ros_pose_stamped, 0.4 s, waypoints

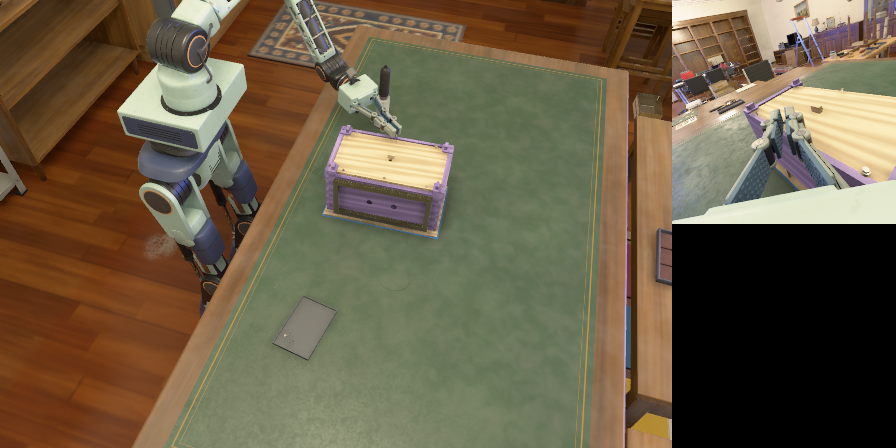R 507 183 949, 82 -56 -13, -57 -82 -1, 6. Base. Camera 738 -1001 2000, -20 60 -77, 95 31 -1
pose: {position: {x: 0.5066, y: 0.1834, z: 0.9488}, orientation: {x: 0.717, y: -0.226, z: 0.631, w: 0.193}}
gripper: {position: 0.0062}
base: {forward: 0.0000, left: 0.0000, turn_left: 0.000}

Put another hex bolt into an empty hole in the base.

pose: {position: {x: 0.5069, y: 0.1832, z: 0.9446}, orientation: {x: 0.718, y: -0.227, z: 0.629, w: 0.192}}
gripper: {position: 0.0001}
base: {forward: -0.0001, left: 0.0002, turn_left: 0.000}
